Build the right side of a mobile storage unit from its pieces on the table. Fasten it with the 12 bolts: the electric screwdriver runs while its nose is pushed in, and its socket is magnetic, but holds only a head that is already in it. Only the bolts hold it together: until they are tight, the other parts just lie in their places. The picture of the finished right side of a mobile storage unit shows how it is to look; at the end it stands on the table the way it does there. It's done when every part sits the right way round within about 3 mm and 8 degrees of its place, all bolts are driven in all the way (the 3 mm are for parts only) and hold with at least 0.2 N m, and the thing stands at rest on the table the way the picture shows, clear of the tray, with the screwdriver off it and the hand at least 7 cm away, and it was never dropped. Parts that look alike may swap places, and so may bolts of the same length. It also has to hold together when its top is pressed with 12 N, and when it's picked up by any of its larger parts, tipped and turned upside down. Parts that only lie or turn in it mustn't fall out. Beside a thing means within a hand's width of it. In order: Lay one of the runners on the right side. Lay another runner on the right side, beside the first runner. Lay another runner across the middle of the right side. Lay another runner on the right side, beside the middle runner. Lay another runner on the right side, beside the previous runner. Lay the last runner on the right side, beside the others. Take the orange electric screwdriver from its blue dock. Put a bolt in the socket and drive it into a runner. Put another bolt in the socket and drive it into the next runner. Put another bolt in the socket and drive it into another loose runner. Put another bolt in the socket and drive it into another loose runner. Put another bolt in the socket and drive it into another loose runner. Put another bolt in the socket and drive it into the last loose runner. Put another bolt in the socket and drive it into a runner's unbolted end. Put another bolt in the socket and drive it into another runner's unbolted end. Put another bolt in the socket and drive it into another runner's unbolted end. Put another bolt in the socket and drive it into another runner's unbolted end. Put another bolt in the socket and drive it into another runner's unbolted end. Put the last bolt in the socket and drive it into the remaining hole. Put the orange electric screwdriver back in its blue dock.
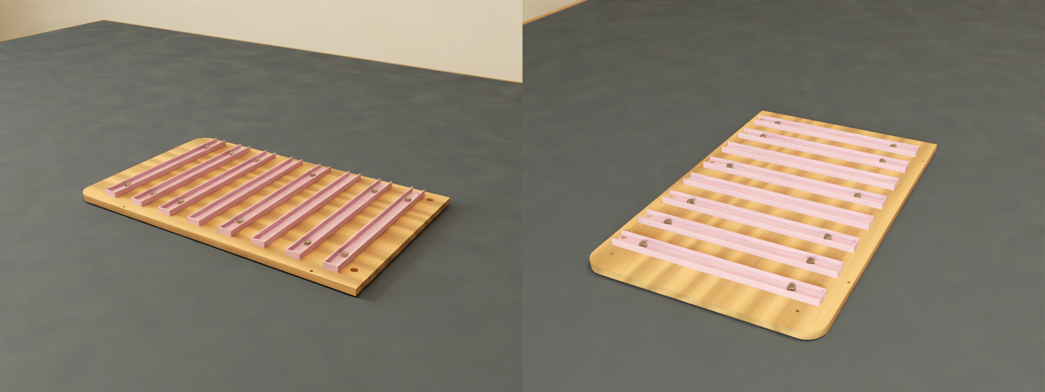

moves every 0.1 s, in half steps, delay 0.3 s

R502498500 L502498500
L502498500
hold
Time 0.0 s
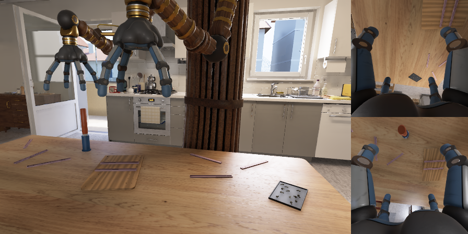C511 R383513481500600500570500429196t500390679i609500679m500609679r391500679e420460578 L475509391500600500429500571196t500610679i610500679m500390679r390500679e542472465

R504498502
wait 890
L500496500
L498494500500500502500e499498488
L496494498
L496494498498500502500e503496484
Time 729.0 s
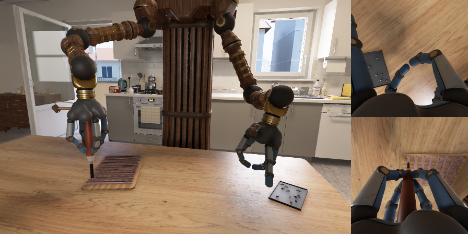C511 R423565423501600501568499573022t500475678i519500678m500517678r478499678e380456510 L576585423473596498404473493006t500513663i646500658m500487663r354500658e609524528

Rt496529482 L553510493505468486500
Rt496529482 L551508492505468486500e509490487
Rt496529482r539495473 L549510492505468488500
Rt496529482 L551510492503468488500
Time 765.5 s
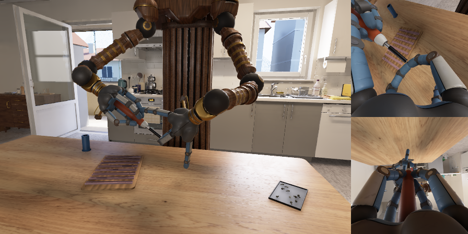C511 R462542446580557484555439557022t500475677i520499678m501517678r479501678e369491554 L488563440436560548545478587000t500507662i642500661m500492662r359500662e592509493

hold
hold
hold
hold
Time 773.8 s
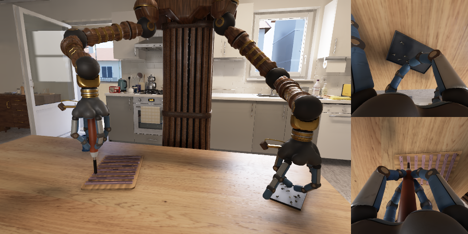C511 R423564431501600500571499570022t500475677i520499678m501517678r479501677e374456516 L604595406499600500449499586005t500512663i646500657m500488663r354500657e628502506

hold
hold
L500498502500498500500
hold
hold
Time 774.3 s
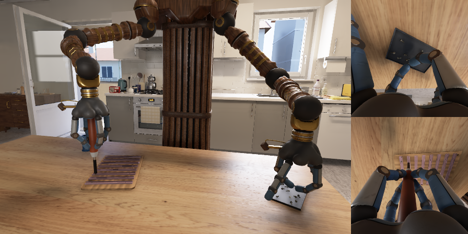C511 R423564431501600500571499570022t500475677i520499678m501517678r479501677e374456516 L604595406499600500448500586005t500512663i646500657m500488663r354500657e628502507

hold
hold
hold
hold
hold
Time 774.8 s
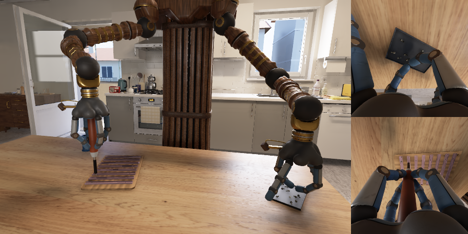C511 R423564431501600500571499570022t500475677i520499678m501517678r479501677e374456516 L604595406499600500448500585005t500512663i646500657m500488663r354500657e628502506

hold
hold
hold
hold
Rr539496470
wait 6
Rm502462471
hold
hold
hold
hold
hold
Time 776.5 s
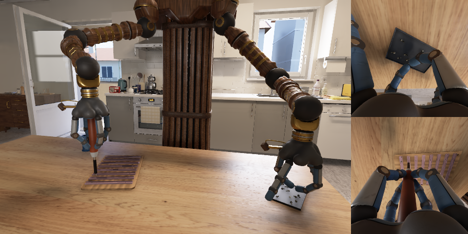C511 R423564431501600500571499570022t500475677i520499678m501517678r479501677e374456516 L604595406499600500448500585005t500512663i646500657m500488663r354500657e628502506

hold
hold
hold
hold
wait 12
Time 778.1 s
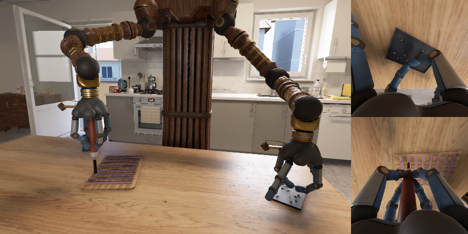C511 R423564431501600500571499570022t500475677i520499678m501517678r479501677e374456516 L604595406499600500448500585005t500512663i646500657m500488663r354500657e628502506

hold
hold
hold
hold
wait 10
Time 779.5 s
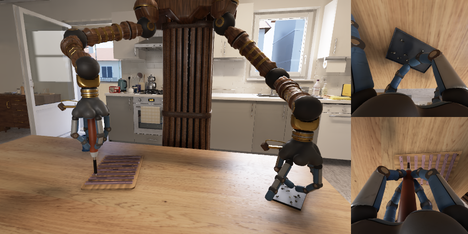C511 R423564431501600500571499570022t500475677i520499678m501517678r479501677e374456516 L604595406499600500448500585005t500512663i646500657m500488663r354500657e628502506

hold
hold
hold
hold
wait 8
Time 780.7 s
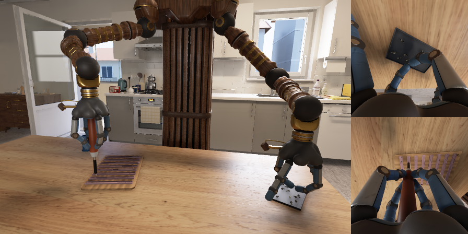C511 R423564431501600500571499570022t500475677i520499678m501517678r479501677e374456516 L604595406499600500448500585005t500512663i646500657m500488663r354500657e628502506

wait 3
L498498502
R498502502 L492506499498500502500
R496508502e509504493 L486514497495500506500
R496510502 L482524496495500508500
R496508502 L482528498495500508500
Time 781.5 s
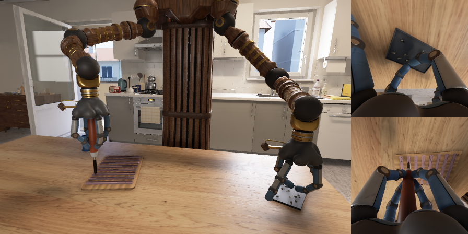C511 R423565431501600500571499570022t500475677i520499678m501517678r479501677e374456516 L603596406498600499448500585005t500512663i646500657m500488663r354500657e628502506

R498506504 L488522499495500506500
R500502504 L496512502
Lr500500499
L500502504r500500499
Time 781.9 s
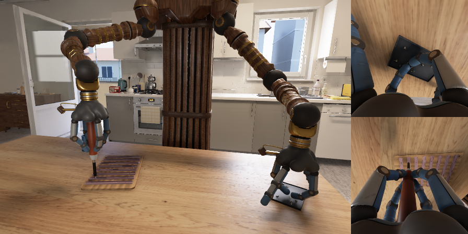C511 R422568431501600500571499570022t500475677i520499678m501517678r479501677e374457516 L600602405493600496448499585005t500512663i646500657m500488663r353500657e625505507

Lr501500501
Lt500495500m500505500
R500498502 L500500502
Lt500495500
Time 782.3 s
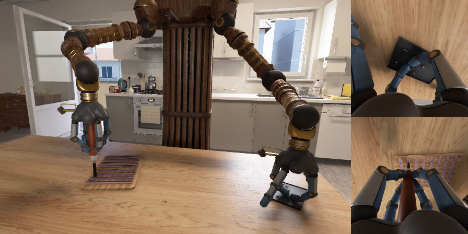C511 R422568431501600500571499570022t500475677i520499678m501517678r479501677e374457516 L600602405494600496448500585004t500512663i646500657m500488663r353500656e625505507

R498498500 Lt500499499m500502499
Lt500498498i496500503m500504497r505500504
R502496500 Lt500498498i493500506r507500506
R502496502i458500468 L500498504i492500506
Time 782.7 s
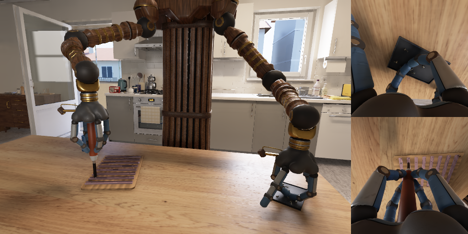C511 R422568431501600500571499570022t500475677i520499678m501517678r479501677e375458516 L600602405494600496448500585000t500507663i646500657m500492663r353500657e625505507

R502496504 Li492500506r507500506
R501496506 L498498502i492500506r508500506
R499496506m502462471 Li492500505
R496498504 L498498502i492500505r508500506
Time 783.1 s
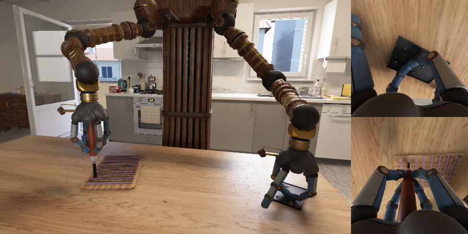C511 R423568431501600500571499570022t500475677i520499678m501517678r479501677e375458516 L600602405494600497448500585000t500507662i638500664m500492662r355500658e625505507

R494498501
L498498502i496500502r508500506
R498496498
R500496498
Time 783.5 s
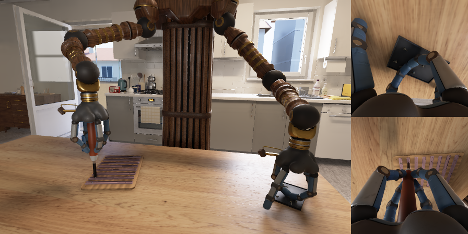C511 R422568431502600500571499570022t500475677i520499678m501517678r479501677e374458516 L600602405494600497448500585000t500507662i628500670m500492662r356500659e625505507

R504496498 L498498504
R506498501
R504498504 Lr507500505
hold
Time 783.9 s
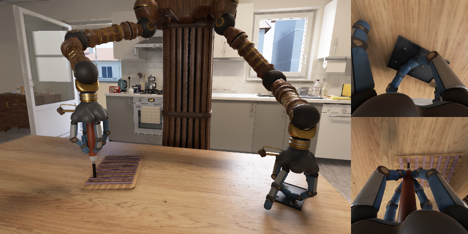C511 R422568431502600500571499570022t500475677i520499678m501517678r479501677e375458516 L600601405494600497448500585000t500507662i626500671m500492662r358500660e625505507

R498496504
Lr506500505
R498498504
hold
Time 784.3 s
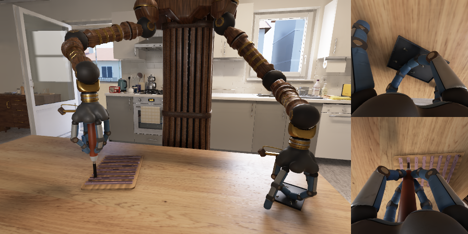C511 R423568431501600500571499570022t500475677i520499678m501517678r479501677e375458516 L600601405494600497448500585000t500507662i626500671m500492662r358500660e625505507

R498498502 Lr507500506
Lr508500506
hold
hold
